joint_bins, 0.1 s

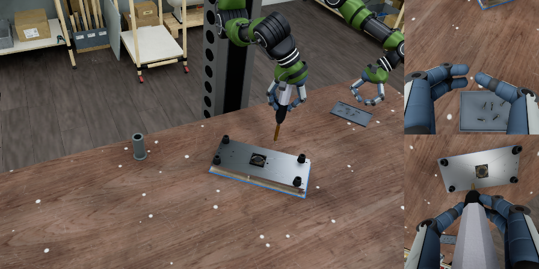R joints 22 10 108 31 -91 135, 537 -345 1027, 1 0 -100, -85 -52 -1, 19, tips 0 -16 145, 12 20 146, -12 18 146. L joints 1 21 57 43 -108 -6, 570 66 875, 25 -66 -70, -97 -22 -14, 9, tips 0 13 129, 12 -13 131, -12 -12 131. Torso joints 743. Base. Camera 1071 -1044 1683, -59 44 -68, 59 81 2

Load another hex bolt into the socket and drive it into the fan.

135 128 123 128 133 128 8 128 128 128 128 128 128 128 128 128 125 126 133 107 128 118 17 128 128 128 128 128 128 128 128 128 128 128 128 128
